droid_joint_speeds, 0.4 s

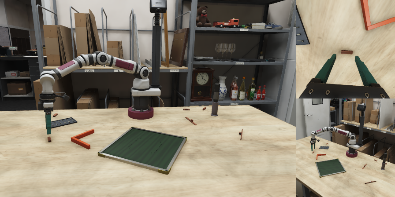R joints 56 66 48 -21 72 -8, 317 -479 818, 3 -8 -100, 93 38 0, 62. Camera 1264 -126 1212, -96 13 -25, 13 99 2

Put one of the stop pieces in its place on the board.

[0.00, 0.04, -0.02, 0.01, -0.03, 0.01, 0.23]
